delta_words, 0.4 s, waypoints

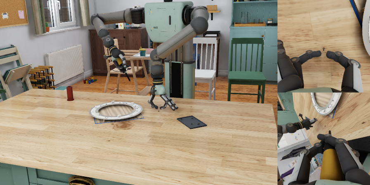R -109 416 2001, 46 63 -63, -36 78 52, 21, tips 0 -2 143, 23 -7 141, 0 36 147, -23 -9 141. L 95 608 1697, 2 99 -12, -87 7 48, 11, tips 0 15 128, 23 -103 129, 0 -14 130, -23 -101 130. Base. Camera 622, -1 28 96, 100 4 0

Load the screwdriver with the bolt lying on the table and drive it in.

R up 1 tipaway 0 close 15t500518489i500498499m500472493r500501500 L down 14 near 1 ccw 1 open 1t500500500i500500500m500500500r500499499 B500500500
